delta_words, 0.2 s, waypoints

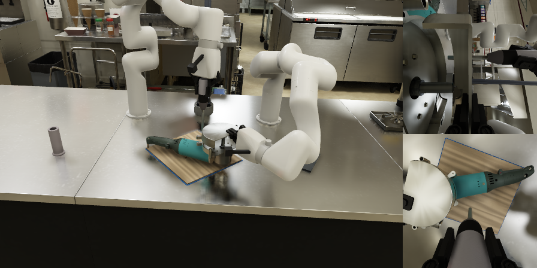R 18 404 1083, -10 98 -17, -84 1 54, 38. L 128 530 972, -59 -1 81, 1 -100 -1, 2. Camera 674, 1 48 88, 100 -3 0

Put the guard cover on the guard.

R up 2 close 38 L right 1 down 9 tipaway 0 close 2
